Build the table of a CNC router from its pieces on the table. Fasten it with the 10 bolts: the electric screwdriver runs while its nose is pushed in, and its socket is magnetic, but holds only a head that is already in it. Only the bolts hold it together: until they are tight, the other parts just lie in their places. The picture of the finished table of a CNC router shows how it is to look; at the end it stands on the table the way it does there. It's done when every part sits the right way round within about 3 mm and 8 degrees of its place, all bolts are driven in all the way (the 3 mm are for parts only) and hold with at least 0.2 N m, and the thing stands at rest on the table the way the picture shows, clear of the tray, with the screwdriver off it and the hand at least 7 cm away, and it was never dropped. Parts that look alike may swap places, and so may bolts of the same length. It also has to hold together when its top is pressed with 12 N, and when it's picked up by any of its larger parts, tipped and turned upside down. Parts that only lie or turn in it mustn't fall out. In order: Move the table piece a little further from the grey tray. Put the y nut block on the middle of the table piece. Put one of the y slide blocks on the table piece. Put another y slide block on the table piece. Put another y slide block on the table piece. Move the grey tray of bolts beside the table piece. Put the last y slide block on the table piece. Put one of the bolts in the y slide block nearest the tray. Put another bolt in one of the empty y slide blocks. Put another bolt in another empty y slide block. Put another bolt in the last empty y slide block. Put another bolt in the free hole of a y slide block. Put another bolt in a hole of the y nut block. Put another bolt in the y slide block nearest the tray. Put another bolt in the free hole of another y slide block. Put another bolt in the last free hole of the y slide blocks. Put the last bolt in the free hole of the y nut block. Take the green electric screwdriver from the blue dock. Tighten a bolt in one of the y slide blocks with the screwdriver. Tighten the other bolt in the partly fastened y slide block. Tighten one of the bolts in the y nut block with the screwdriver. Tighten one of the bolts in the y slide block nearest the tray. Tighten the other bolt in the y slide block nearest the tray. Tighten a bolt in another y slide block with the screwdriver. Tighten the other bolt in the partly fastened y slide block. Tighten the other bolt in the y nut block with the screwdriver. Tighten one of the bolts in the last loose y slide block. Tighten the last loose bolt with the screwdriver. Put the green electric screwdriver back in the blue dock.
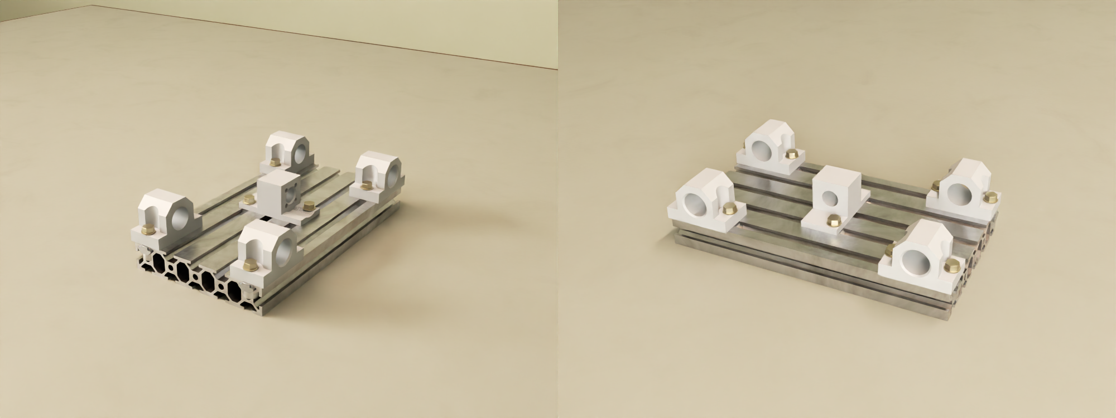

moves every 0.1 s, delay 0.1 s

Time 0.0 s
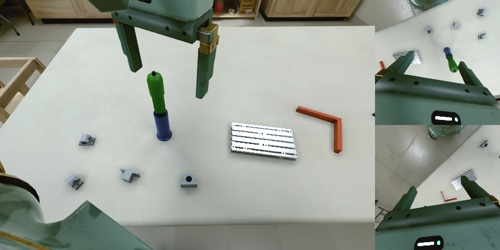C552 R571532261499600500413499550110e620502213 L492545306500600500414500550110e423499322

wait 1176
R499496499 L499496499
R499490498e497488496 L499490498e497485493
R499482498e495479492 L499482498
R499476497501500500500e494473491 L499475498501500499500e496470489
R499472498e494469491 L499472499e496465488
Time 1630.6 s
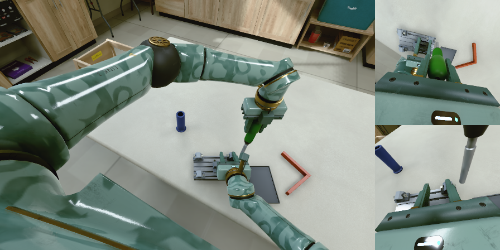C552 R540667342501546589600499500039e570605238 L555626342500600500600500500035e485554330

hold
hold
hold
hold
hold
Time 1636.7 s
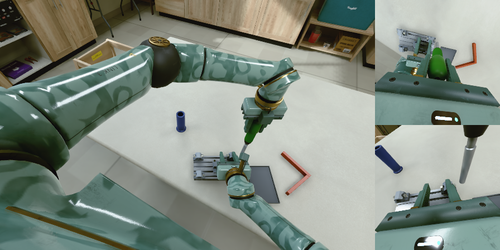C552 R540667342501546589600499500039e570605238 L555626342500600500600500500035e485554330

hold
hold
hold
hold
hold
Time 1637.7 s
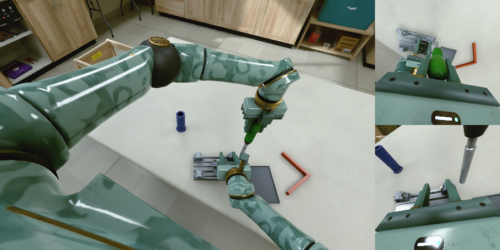C552 R540667342501546589600499500039e570605238 L555626342500600500600500500035e485554330

hold
hold
hold
hold
hold
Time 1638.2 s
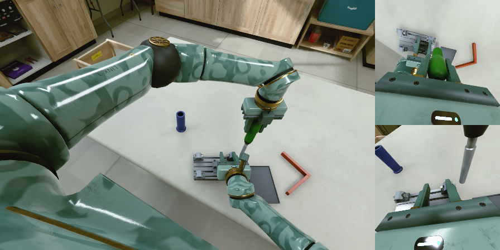C552 R540667342501546589600499500039e570605238 L555626342500600500600500500035e485554330

hold
hold
hold
hold
hold
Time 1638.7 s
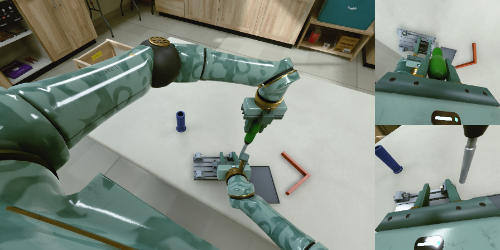C552 R540667342501546589600499500039e570605238 L555626342500600500600500500035e485554330

hold
hold
hold
hold
hold
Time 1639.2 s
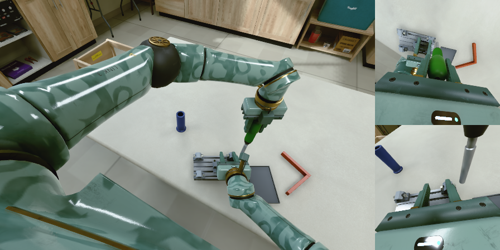C552 R540667342501546589600499500039e570605238 L555626342500600500600500500035e485554330

hold
hold
hold
hold
hold
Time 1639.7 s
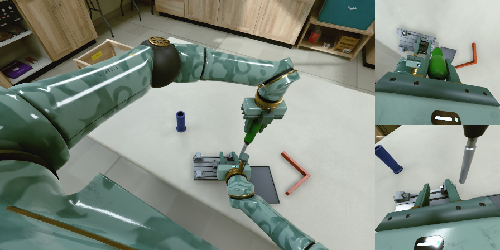C552 R540667342501546589600499500039e570605238 L555626342500600500600500500035e485554330

hold
hold
hold
hold
hold
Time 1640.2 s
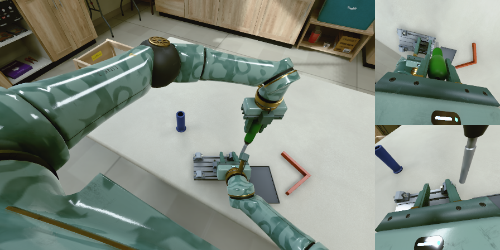C552 R540667342501546589600499500039e570605238 L555626342500600500600500500035e485554330

hold
hold
hold
hold
hold
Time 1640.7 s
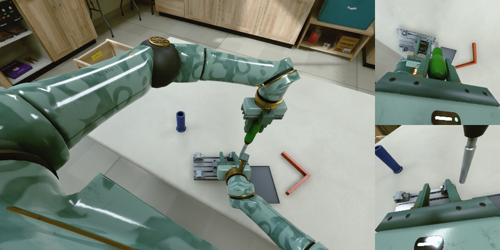C552 R540667342501546589600499500039e570605238 L555626342500600500600500500035e485554330

hold
hold
hold
hold
hold
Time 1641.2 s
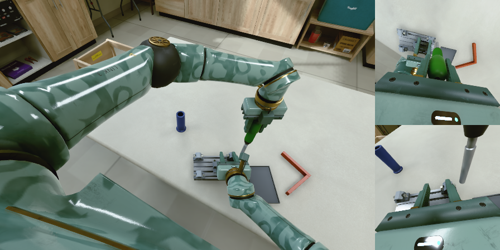C552 R540667342501546589600499500039e570605238 L555626342500600500600500500035e485554330

hold
hold
hold
hold
hold
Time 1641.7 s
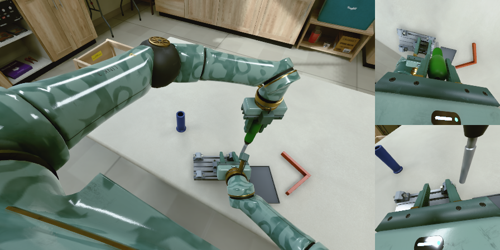C552 R540667342501546589600499500039e570605238 L555626342500600500600500500035e485554330

hold
hold
hold
hold
hold
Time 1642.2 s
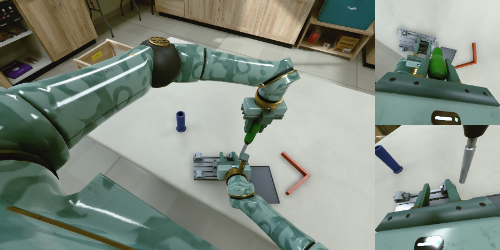C552 R540667342501546589600499500039e570605238 L555626342500600500600500500035e485554330

hold
hold
hold
hold
hold
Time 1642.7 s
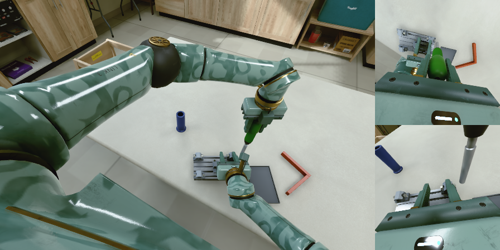C552 R540667342501546589600499500039e570605238 L555626342500600500600500500035e485554330

hold
hold
hold
hold
hold
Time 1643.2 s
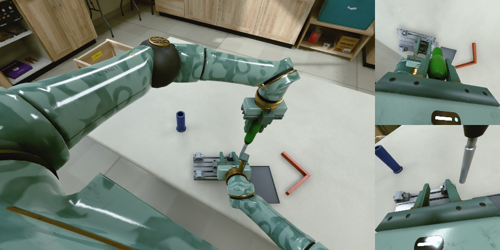C552 R540667342501546589600499500039e570605238 L555626342500600500600500500035e485554330

hold
hold
hold
hold
hold
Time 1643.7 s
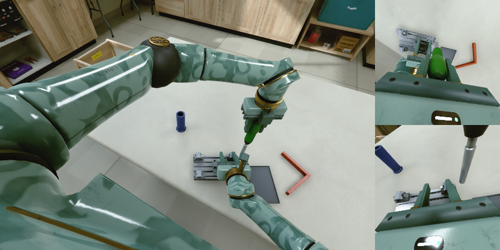C552 R540667342501546589600499500039e570605238 L555626342500600500600500500035e485554330

hold
hold
hold
hold
hold
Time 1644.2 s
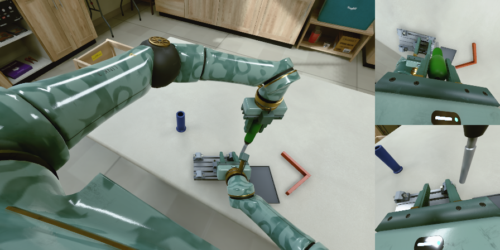C552 R540667342501546589600499500039e570605238 L555626342500600500600500500035e485554330

hold
hold
hold
hold
hold
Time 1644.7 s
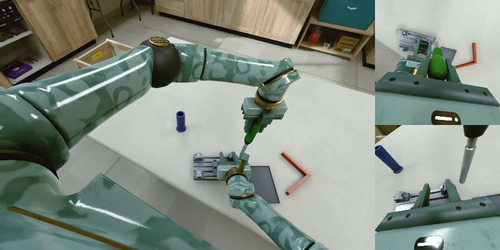C552 R540667342501546589600499500039e570605238 L555626342500600500600500500035e485554330

hold
hold
hold
hold
hold
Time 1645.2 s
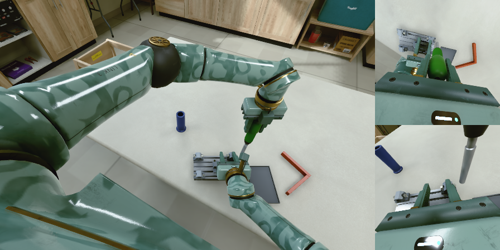C552 R540667342501546589600499500039e570605238 L555626342500600500600500500035e485554330

hold
hold
hold
hold
hold
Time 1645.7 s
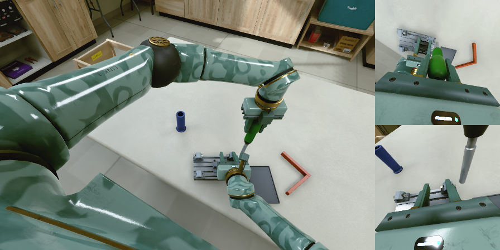C552 R540667342501546589600499500039e570605238 L555626342500600500600500500035e485554330

hold
hold
hold
hold
hold
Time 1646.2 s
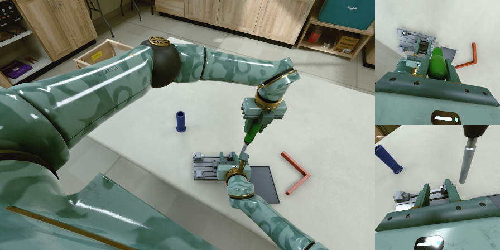C552 R540667342501546589600499500039e570605238 L555626342500600500600500500035e485554330

hold
hold
hold
hold
hold
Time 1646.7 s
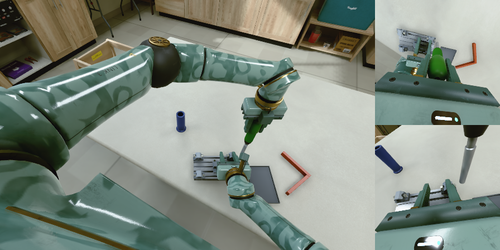C552 R540667342501546589600499500039e570605238 L555626342500600500600500500035e485554330

hold
hold
hold
hold
hold
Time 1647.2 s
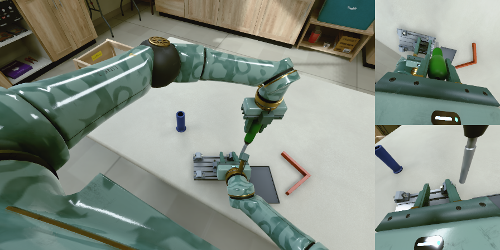C552 R540667342501546589600499500039e570605238 L555626342500600500600500500035e485554330

hold
hold
hold
hold
hold
